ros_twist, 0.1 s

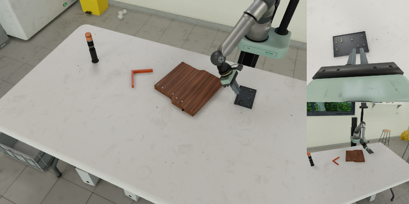R 629 1 823, 5 62 -78, 100 -7 0, 12. Base. Camera 1635 2 1849, -56 -29 -77, -42 91 -3

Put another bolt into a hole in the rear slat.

twist: {linear: {x: -0.067, y: 0.097, z: -0.051}, angular: {x: 0.55, y: -0.08, z: -0.23}}
gripper: {position: 0.012}
cmd_vel: {linear: {x: 0.000, y: 0.000}, angular: {z: 0.00}}
